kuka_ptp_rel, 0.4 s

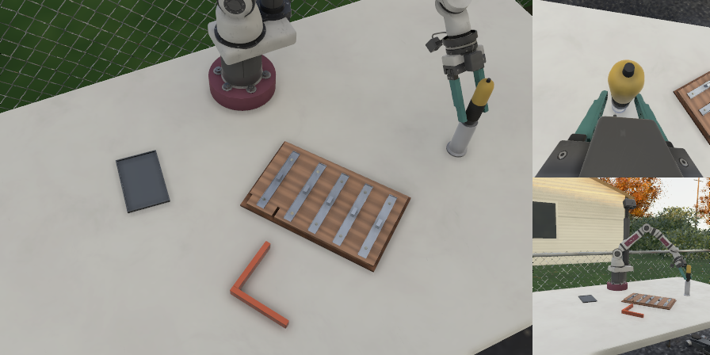R joints -56 42 92 -67 42 86, 397 381 133, 61 4 -79, 6 -100 0, 49. Camera 942 -368 1071, -51 23 -83, 42 91 0

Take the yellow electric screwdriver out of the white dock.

PTP_REL {A1 1.23, A2 1.19, A3 -2.34, A4 1.24, A5 -0.15, A6 -2.45}
